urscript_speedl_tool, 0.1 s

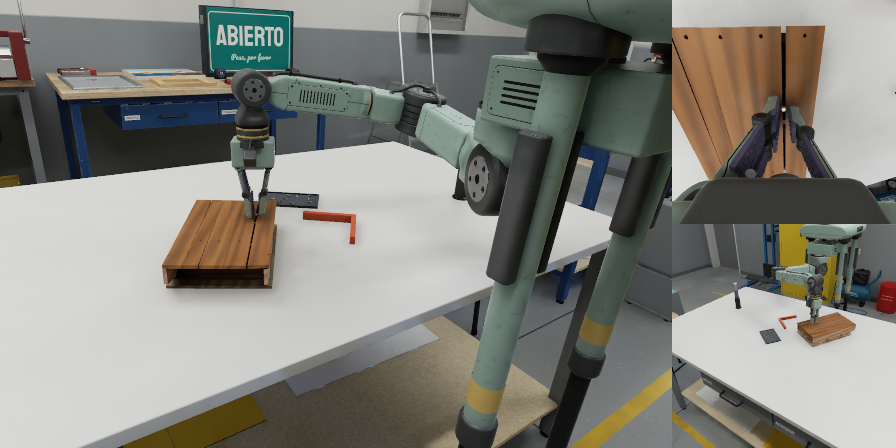R -151 375 925, 3 100 -1, 100 -2 7, 11. Base. Camera 460, 2 40 92, 100 -5 0

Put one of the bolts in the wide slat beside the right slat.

speedl(in_tool([-0.010, 0.000, 0.000, 0.00, 0.00, 0.00]), a=5)
rq_move(231)
set_base([0.000, 0.000, 0.00])
